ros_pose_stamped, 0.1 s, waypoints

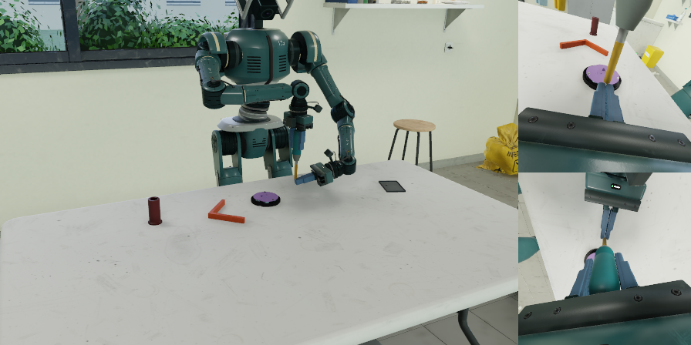R 429 -21 972, 0 0 -100, 97 25 0, 33. L 430 -9 830, -16 -96 -24, -99 16 1, 1. Base. Camera 1942 -876 1491, -85 40 -34, 42 91 1
right_pose: {position: {x: 0.4293, y: -0.0206, z: 0.9723}, orientation: {x: -0.611, y: -0.792, z: 0.001, w: 0.001}}
right_gripper: {position: 0.0331}
left_pose: {position: {x: 0.4305, y: -0.0089, z: 0.8304}, orientation: {x: 0.514, y: -0.595, z: 0.397, w: 0.474}}
left_gripper: {position: 0.0012}
base: {forward: 0.0000, left: 0.0000, turn_left: 0.000}

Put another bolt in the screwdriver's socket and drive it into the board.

right_pose: {position: {x: 0.4292, y: -0.0209, z: 0.9734}, orientation: {x: -0.646, y: -0.764, z: -0.001, w: 0.002}}
right_gripper: {position: 0.0153}
left_pose: {position: {x: 0.4304, y: -0.0091, z: 0.8302}, orientation: {x: 0.514, y: -0.595, z: 0.397, w: 0.474}}
left_gripper: {position: 0.0000}
base: {forward: 0.0000, left: -0.0005, turn_left: 0.000}
